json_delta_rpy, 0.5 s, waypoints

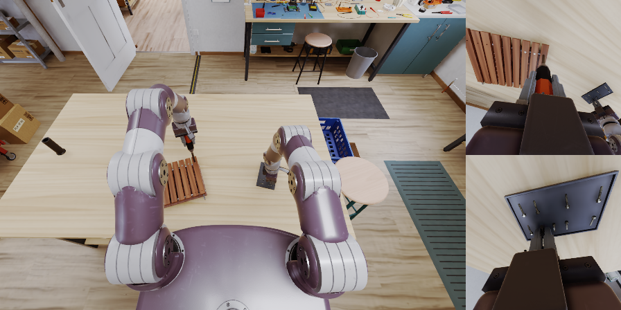R 471 -194 777, -4 -17 -98, 97 -24 0, 7. L 566 219 977, -1 0 -100, 34 -94 -1, 31. Base. Camera 15 2 1705, 55 1 -83, 2 -100 0

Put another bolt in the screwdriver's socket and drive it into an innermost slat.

{"right": {"position": {"x": -0.2, "y": -0.1, "z": -0.5}, "grip": 0.18}, "left": {"position": {"x": -1.8, "y": 0.7, "z": -0.1}, "grip": 0.00}, "base": {"forward": 0.1, "left": -0.1, "turn_left": 0.0}}
